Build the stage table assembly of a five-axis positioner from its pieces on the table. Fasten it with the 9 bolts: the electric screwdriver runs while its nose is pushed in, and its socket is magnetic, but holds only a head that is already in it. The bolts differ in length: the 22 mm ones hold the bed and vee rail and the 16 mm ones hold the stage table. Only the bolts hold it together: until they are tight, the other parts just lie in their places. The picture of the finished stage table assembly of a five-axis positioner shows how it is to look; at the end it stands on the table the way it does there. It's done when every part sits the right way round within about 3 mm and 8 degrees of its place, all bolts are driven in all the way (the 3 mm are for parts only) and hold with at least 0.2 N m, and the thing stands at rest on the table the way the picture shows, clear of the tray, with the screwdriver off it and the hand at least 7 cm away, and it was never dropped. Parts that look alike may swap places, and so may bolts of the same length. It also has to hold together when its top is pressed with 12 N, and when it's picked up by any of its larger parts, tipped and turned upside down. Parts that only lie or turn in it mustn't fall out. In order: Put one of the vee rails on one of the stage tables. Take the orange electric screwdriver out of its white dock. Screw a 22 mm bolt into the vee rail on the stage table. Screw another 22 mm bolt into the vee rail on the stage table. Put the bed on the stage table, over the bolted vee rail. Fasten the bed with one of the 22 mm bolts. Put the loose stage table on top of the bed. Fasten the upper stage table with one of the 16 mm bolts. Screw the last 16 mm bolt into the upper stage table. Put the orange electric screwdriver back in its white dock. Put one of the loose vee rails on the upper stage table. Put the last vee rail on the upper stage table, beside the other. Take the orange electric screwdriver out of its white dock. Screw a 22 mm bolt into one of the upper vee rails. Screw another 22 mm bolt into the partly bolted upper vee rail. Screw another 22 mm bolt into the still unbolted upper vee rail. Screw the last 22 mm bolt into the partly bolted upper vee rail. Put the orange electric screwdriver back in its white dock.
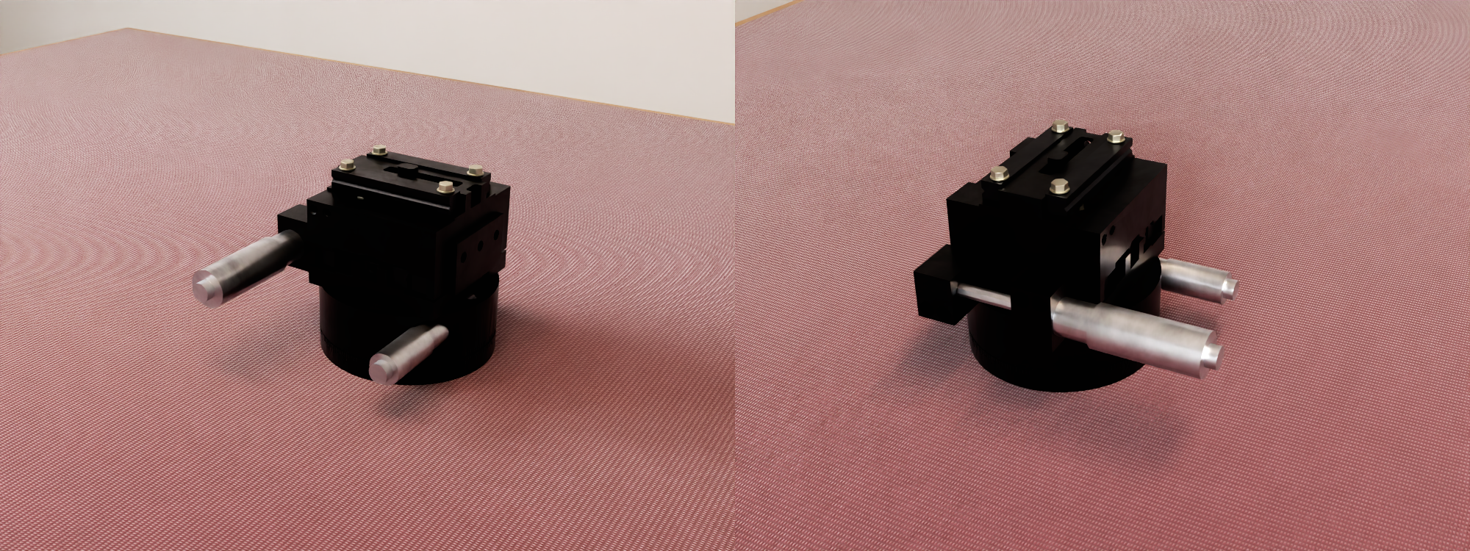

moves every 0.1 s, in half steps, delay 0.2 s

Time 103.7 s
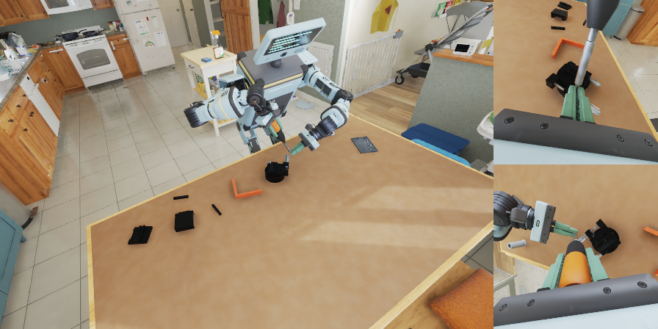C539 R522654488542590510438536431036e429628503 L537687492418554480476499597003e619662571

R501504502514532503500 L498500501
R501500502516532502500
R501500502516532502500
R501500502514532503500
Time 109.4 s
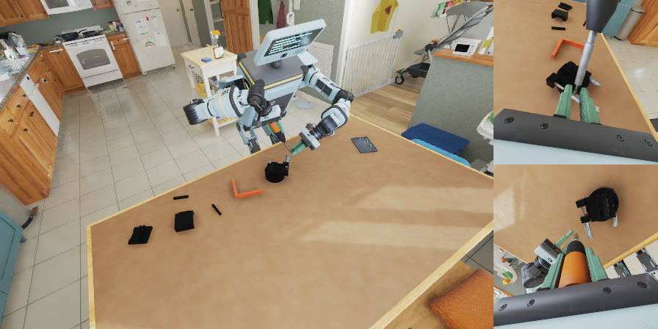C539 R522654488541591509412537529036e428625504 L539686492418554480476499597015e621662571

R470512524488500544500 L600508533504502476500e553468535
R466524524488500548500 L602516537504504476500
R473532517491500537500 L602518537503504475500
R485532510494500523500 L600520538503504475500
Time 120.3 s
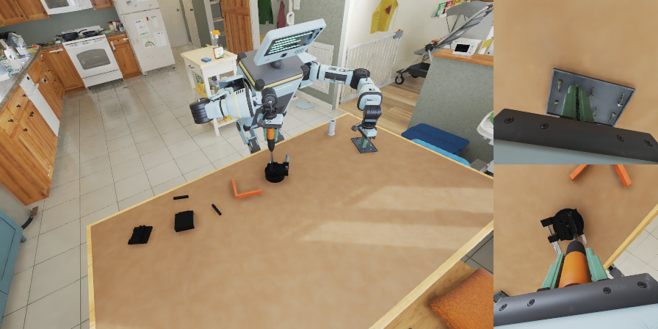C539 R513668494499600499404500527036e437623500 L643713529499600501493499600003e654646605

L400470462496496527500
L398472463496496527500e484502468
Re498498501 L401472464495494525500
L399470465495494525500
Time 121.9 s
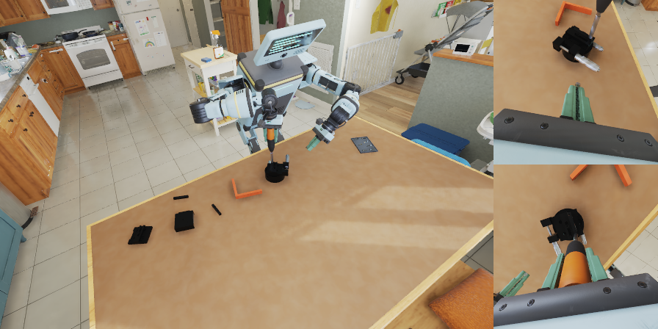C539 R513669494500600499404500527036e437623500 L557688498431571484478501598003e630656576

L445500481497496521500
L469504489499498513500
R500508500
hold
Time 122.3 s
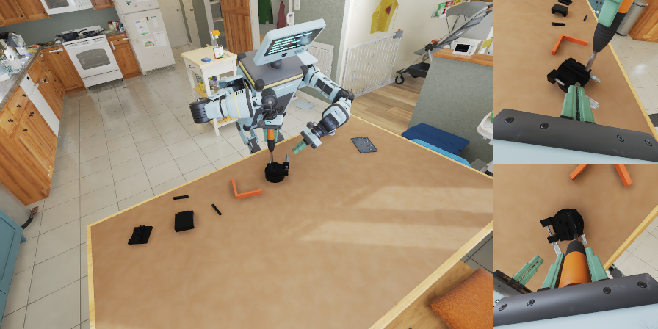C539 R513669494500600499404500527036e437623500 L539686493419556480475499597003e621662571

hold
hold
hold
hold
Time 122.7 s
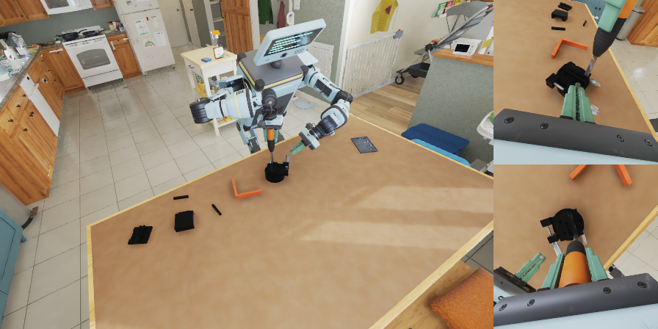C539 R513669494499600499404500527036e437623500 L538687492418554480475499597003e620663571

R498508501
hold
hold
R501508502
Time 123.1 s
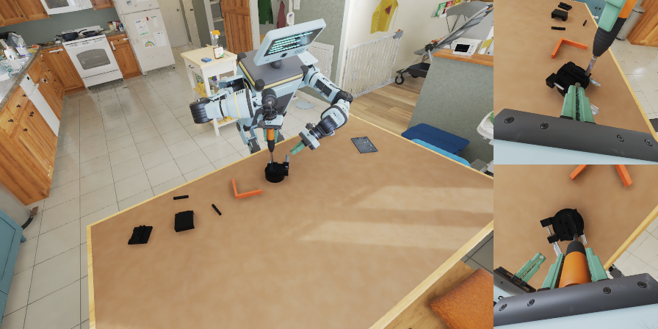C539 R513669494500600499404500527036e436623500 L538687492418554480475499597003e620663571

hold
hold
hold
hold
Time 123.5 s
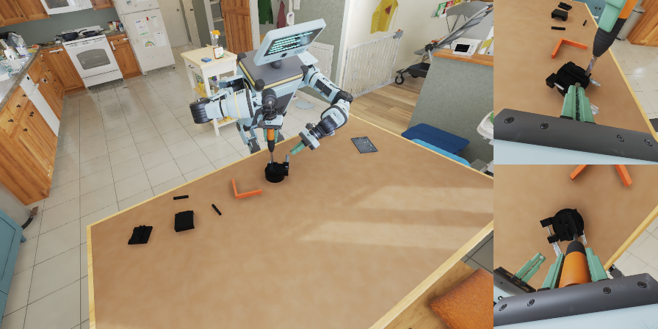C539 R513669494499600499404500527036e437623500 L538687492418554480475499597003e620663571

hold
R499510503
hold
R500508500
R500508500
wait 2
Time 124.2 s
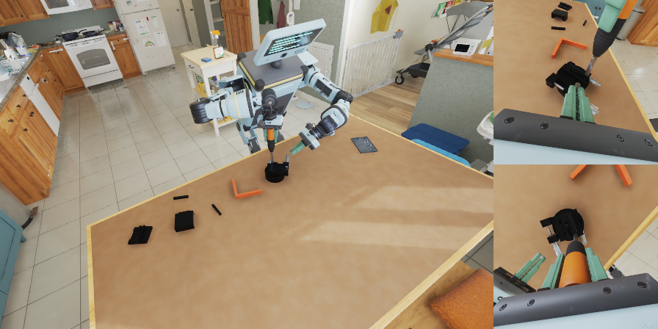C539 R513669494500600499404500527036e437623500 L538687492418554480475499597003e620663571

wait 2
R499498503
R499486503
R500482500502492496500
R503476498503482493500
R510474494501468487500
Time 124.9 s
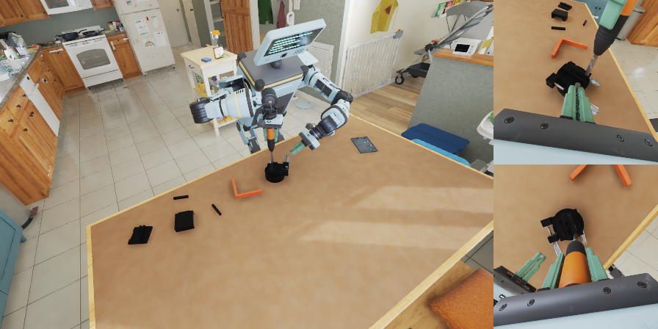C539 R513668494500600499404500527036e437623500 L538687492418554480475499597003e620663571

R513474487501456483500
R514470484501448480500
R515466486499446479500e489498505
R516464487496446479500
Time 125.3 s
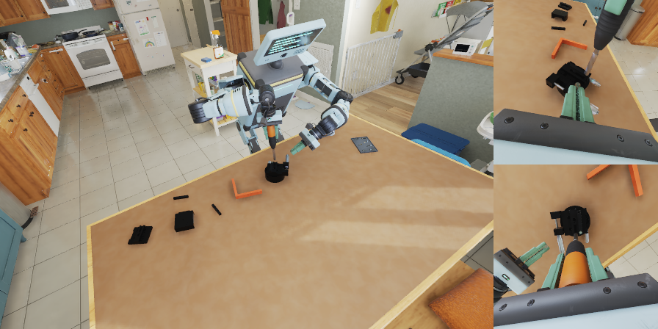C539 R514663493509600501400509504036e435623501 L538687492418554480475499597003e620663571

R516464487493446478500
R516468487490446478500
R516470487489446476500
R517476489489448476500
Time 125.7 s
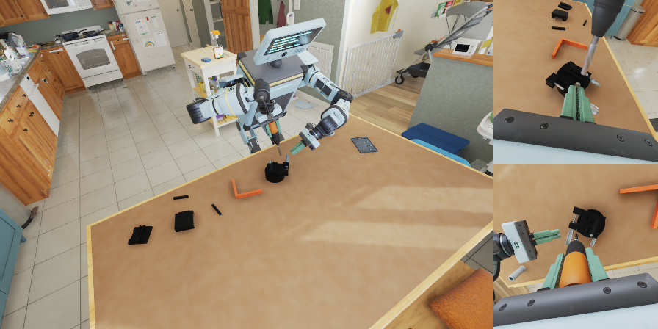C539 R518656490523597505410523463036e433624502 L538687492418554480475499597003e619663571

R515480490489454479500
R513488494488462482500
R511498498491472487500
R507500500495486492500e495500503
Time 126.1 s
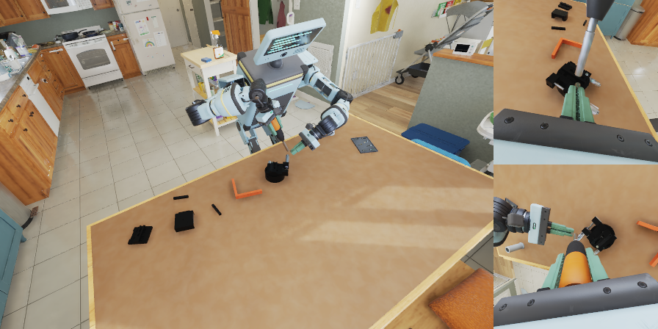C539 R522650487537592509437532430036e432626502 L538687492418554480475499597003e619663571

R502498499498496497500
hold
hold
hold
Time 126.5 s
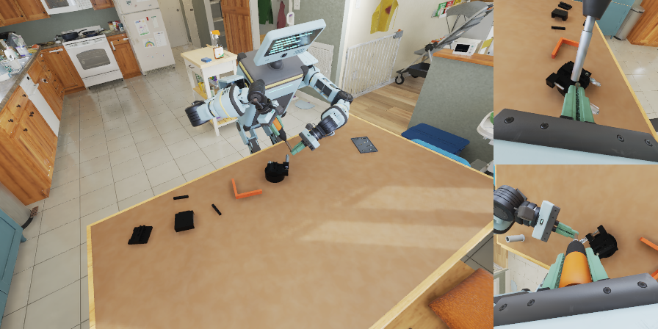C539 R523651487542590510449533421036e431627502 L538687492418554480475499597003e620664571

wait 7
R499500503
R495508508
R493514512
R498512508 L500498500
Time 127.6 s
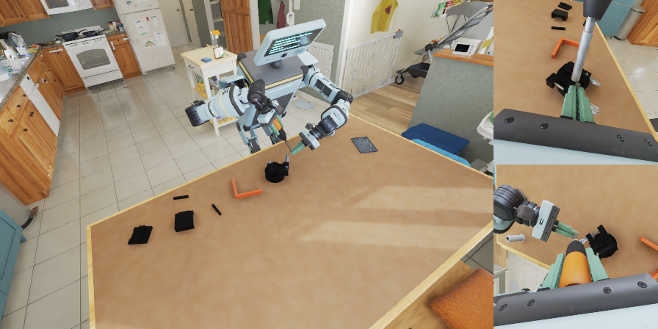C539 R523651487542590510449533421036e431627502 L538687492418554480475499597003e620664571

R502508503501502502500
R501502502504508502500
R498502501506512501500
R498500501508516502500
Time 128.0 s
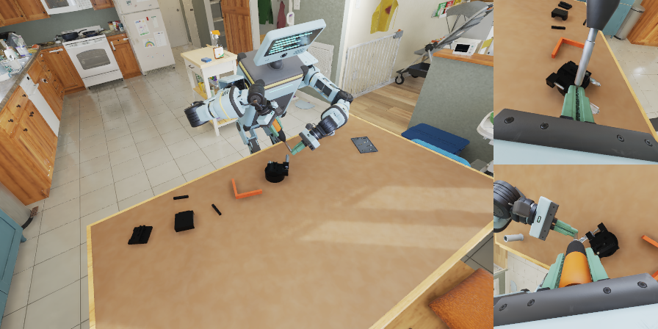C539 R523653488542590510447533422036e429628503 L538687492419555480475498597003e620663571

R500500500509520503500
R501502502512524504500
R501502502514530503500
R501500502514532503500
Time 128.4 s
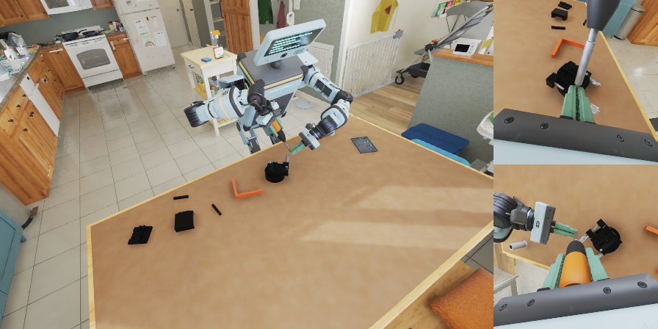C539 R522653488542590510437537432036e429628503 L538687492419555480475499597003e620663571

R501500502515532505500
R501500502517530504500
R500500500517530504500e497492502
R500500500515532505500
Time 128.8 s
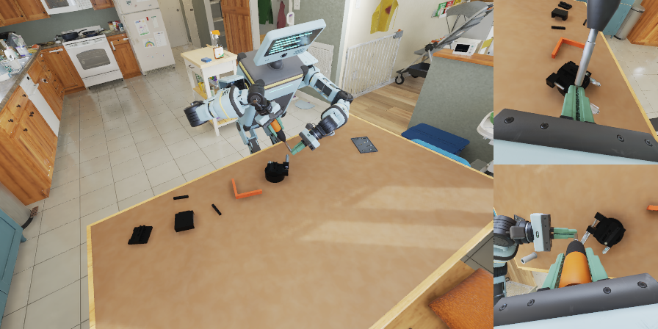C539 R523653489542590509421541454036e429628503 L538687492419555480475499597003e620663571

R498500501515532505500
R499502503517532504500
R498498501517532504500
R498496501515530505500
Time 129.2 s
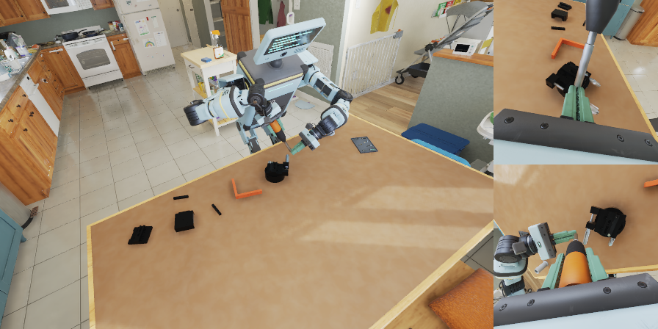C539 R522654488542590509412543480036e429626503 L538687492418554480475499597002e619663571

R499498503515532505500
R498498501515532505500
R500498500516530502500
R500498500514528503500
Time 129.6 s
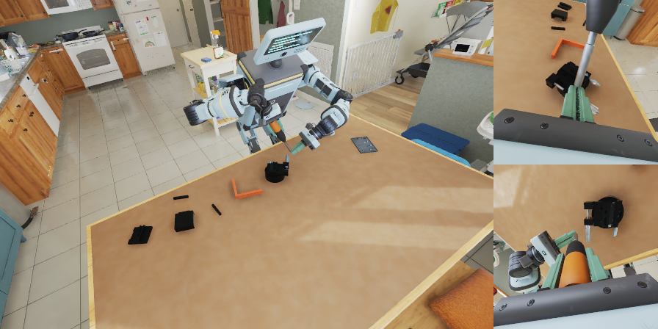C539 R522654489541591509409541507036e429626504 L538687492418554480476499597003e619663571

R500498500512524504500
hold
hold
R499498503502500499500
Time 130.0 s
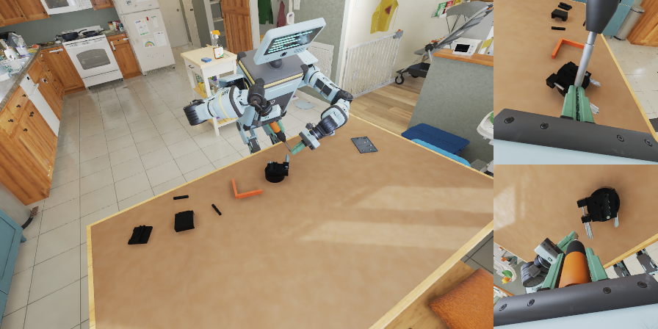C539 R522654488541591510412537529036e429626503 L538687492418554480475499597002e619663571

hold
hold
hold
hold
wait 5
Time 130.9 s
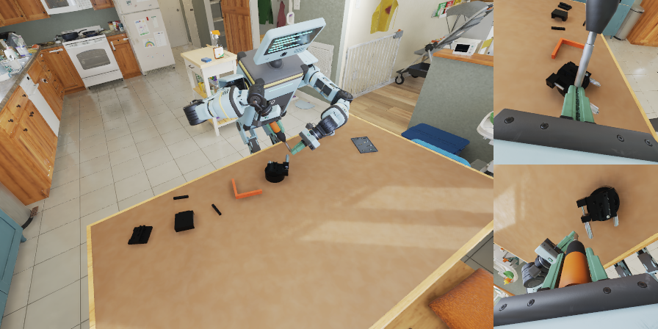C539 R522654488541591509412537529036e428626504 L538687492418554480475499597003e619663571

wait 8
L500502500500500500514
L500502500500500500512
R500498500
hold
L501498502
L515490505
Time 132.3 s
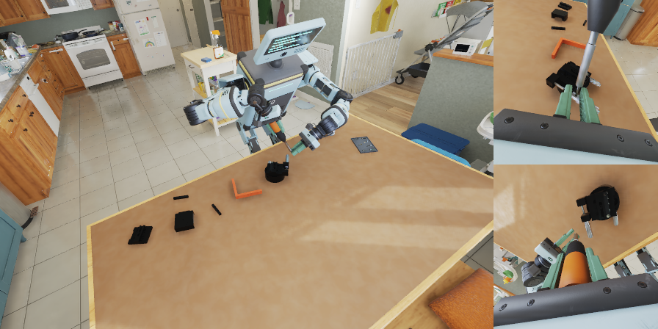C539 R522654489541590510412537529036e429626504 L538687492418554480475499597015e619663571

R497498499498500501500 L531480508
R486498490495500515500 L550468511
R472500478492500529500 L561460513500500500540
R458510465489500543500 L567452516500500500540
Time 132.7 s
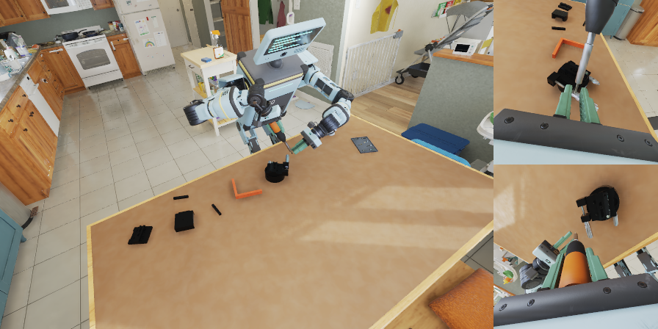C539 R522654488541591510412537529036e429626504 L541685493418554480475499597015e622662573

R449522457488500551500 L569446518500500500540
R459530467488500541500 L561448518500500500531
R476534482493500526500 L555452515e532472520
R488522493497500514500 L542460513
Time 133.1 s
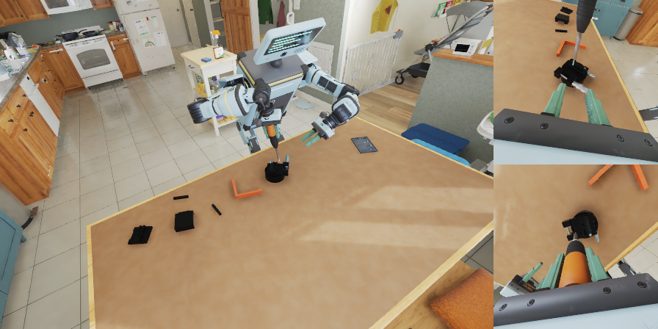C539 R513657481512599503404511527036e435623501 L556674496418554480475499597043e631658578

L531470511
L518484505
hold
L500500500
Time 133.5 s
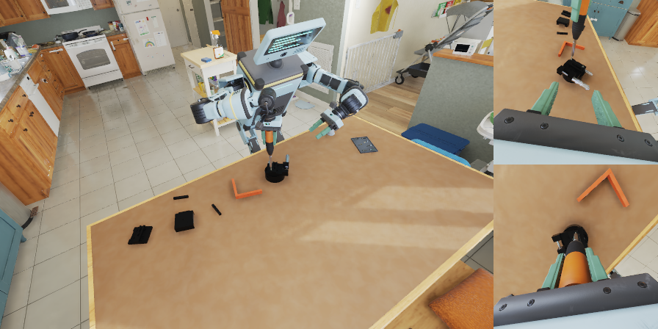C539 R510662479500600499404500527036e438623500 L565665499419554479475499597060e636653582

hold
hold
hold
hold
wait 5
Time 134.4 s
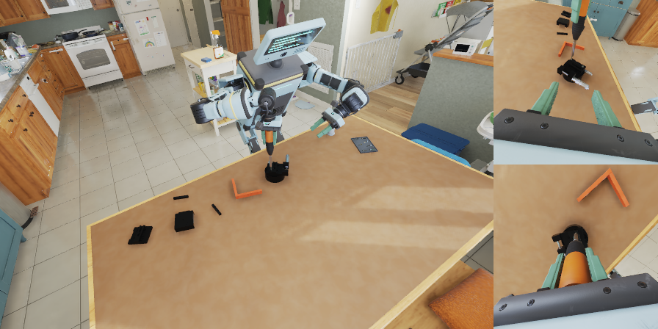C539 R510662479500600499404500527036e438623500 L566665499419554480475499597060e637653582

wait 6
R500498500
hold
hold
hold
hold
hold
R498498501
R498500501
R498502501
R498502501
R498502501
R500504500
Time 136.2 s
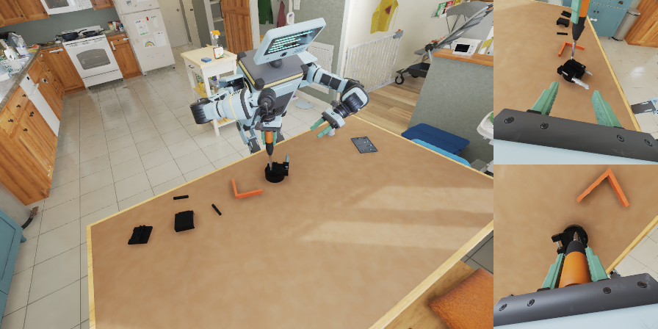C539 R510662479500600499404500527036e438623500 L566665499419554480475499597060e637653582

R500504500
R500504500
hold
R501500502
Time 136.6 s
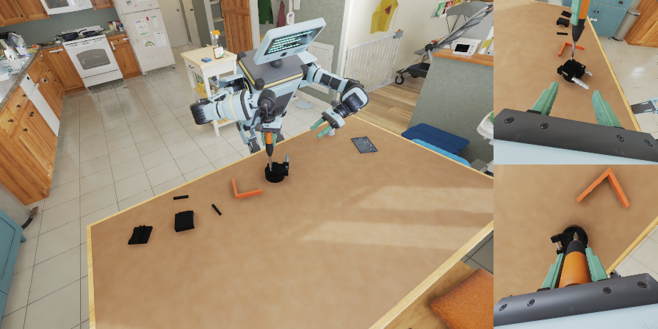C539 R510664479500600499404500527036e437624500 L566665499419554480475499597060e637653582

hold
hold
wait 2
R500502500
R501508502
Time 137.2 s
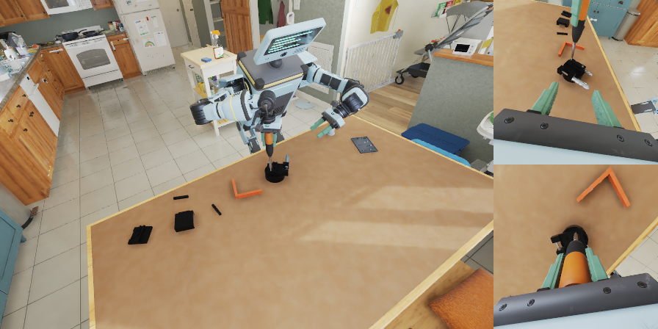C539 R510664479500600499404500527036e437624500 L566665499419554480475499597060e637653582

R500512500
R498512501e497498502
R498510501
R500512500
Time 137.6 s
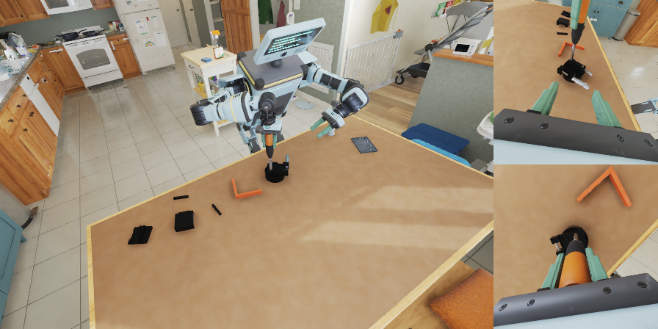C539 R510667479500600499404500527036e437625500 L566665499419554480475499597060e637653582

hold
R499510498
hold
hold
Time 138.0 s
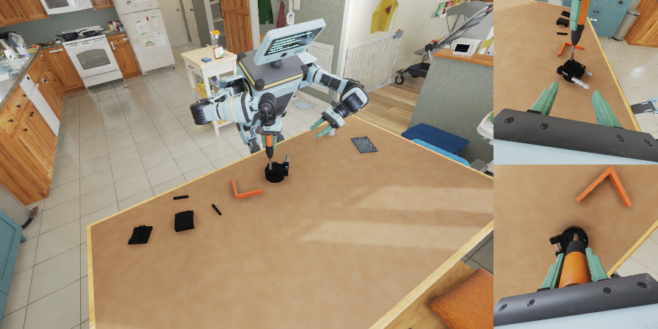C539 R510667479499600499404500527036e437624500 L566665499419554480475499597060e637653582

hold
R500510500
hold
hold
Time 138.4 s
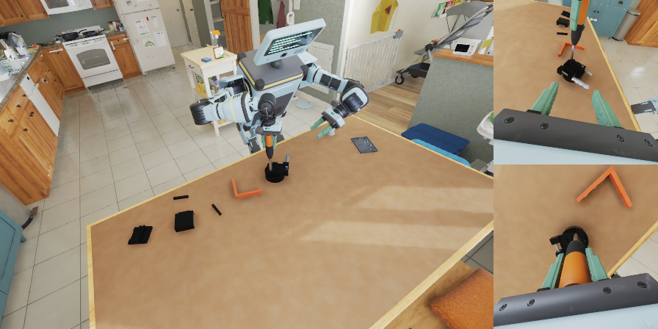C539 R510667479500600499404500527036e437625500 L566665499419554480475499597060e637653582

hold
hold
hold
hold
